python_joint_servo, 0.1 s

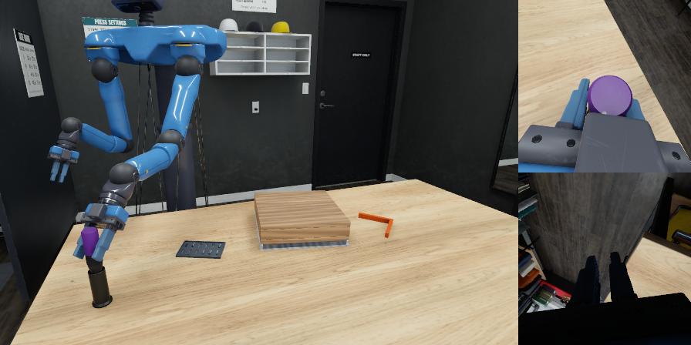R joints 0 -15 136 0 -90 -60, 427 -216 937, 52 0 -86, -74 50 -45, 18. L joints 7 37 55 3 -42 -5, 808 298 912, 76 5 -64, 7 -100 0, 41. Torso joints 691. Base. Camera 1320 871 1317, -92 -26 -30, -27 96 -1
right.servo_j([-0.001, -0.263, 2.381, -0.002, -1.574, -1.048])
right.gripper.move(0.018)
left.servo_j([0.125, 0.638, 0.957, 0.061, -0.733, -0.083])
left.gripper.move(0.041)
torso.move(0.691)
base.move(0.000, 0.000, 0.000)

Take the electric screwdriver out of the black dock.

left.servo_j([0.125, 0.637, 0.961, 0.061, -0.736, -0.084])
left.gripper.move(0.031)
